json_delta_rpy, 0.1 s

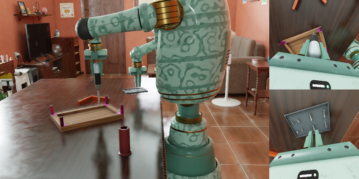R 408 -390 48, -1 1 -100, -79 -61 0, 10. L 481 8 205, 1 -1 -100, -95 -31 0, 32. Base. Camera -227 1250 483, 36 -90 -26, -93 -37 -3

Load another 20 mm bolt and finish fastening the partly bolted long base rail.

{"left": {"position": {"x": -0.4, "y": 0.1, "z": -3.0}, "grip": 0.20}}
